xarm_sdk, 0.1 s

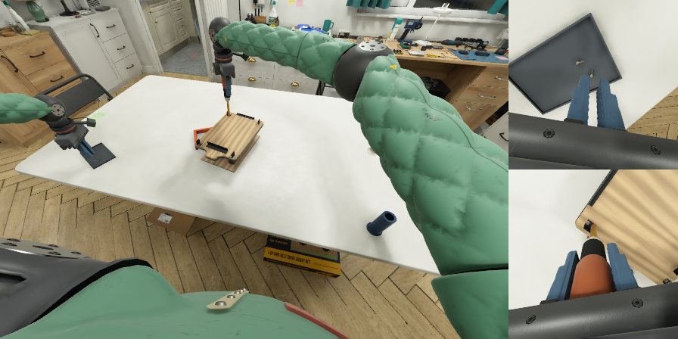R 869 331 215, 2 2 -100, -79 -62 -3, 34. L 506 834 54, -1 0 -100, -92 -39 1, 11. Camera 137 28 605, 63 15 -76, 24 -97 0
right.set_servo_cartesian([868.6, 331.1, 215.2, -178.3, 0.5, -51.7])
right.set_gripper_position(263)
left.set_servo_cartesian([506.4, 833.6, 54.5, 179.7, 0.2, -67.2])
left.set_gripper_position(82)

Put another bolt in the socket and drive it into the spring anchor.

right.set_servo_cartesian([869.1, 331.1, 218.1, -178.2, 0.4, -52.0])
right.set_gripper_position(0)
left.set_servo_cartesian([506.5, 833.7, 54.4, 179.7, 0.2, -67.2])
